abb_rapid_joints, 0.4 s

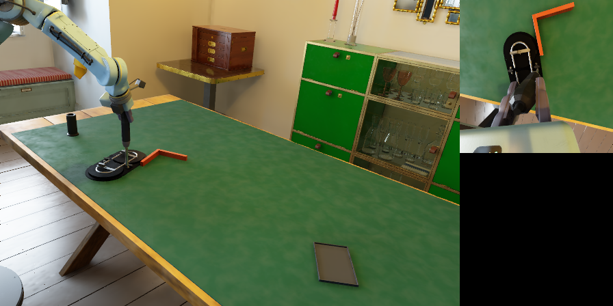R joints 23 39 -26 92 35 62 65, 556 -325 204, 40 16 -90, 38 -93 0, 28. Torso joints 493. Base. Camera -98 -1344 640, 69 59 -42, 67 -73 8
MoveAbsJ [23.5,38.8,-26.1,91.8,34.9,62.2,65.3], vmax, fine, tool0;
g_MoveTo 27.6;
Set_torso [492.9];
Set_base [0.0,0.0,0.0];

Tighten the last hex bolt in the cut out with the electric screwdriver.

MoveAbsJ [23.3,39.4,-26.1,91.3,35.0,62.2,65.5], vmax, fine, tool0;
g_MoveTo 1.2;
